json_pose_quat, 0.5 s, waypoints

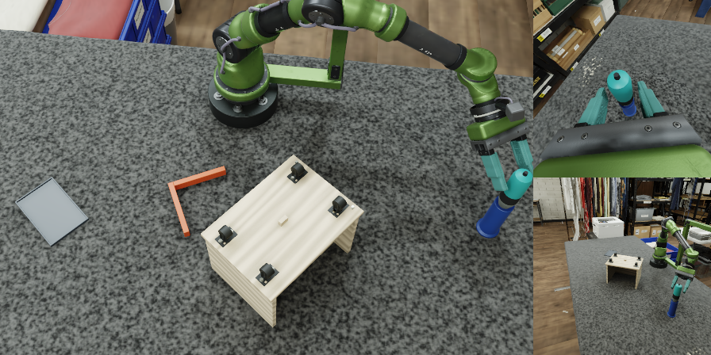R 269 565 185, 67 45 -59, 55 -83 0, 54. Camera 894 192 1108, -52 -8 -85, -13 99 -1
{"arm": {"position": [0.269, 0.565, 0.185], "rotation": [0.133, -0.855, -0.257, -0.431], "gripper": 0.054}}

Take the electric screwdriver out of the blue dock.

{"arm": {"position": [0.279, 0.572, 0.181], "rotation": [0.134, -0.854, -0.258, -0.432], "gripper": 0.014}}
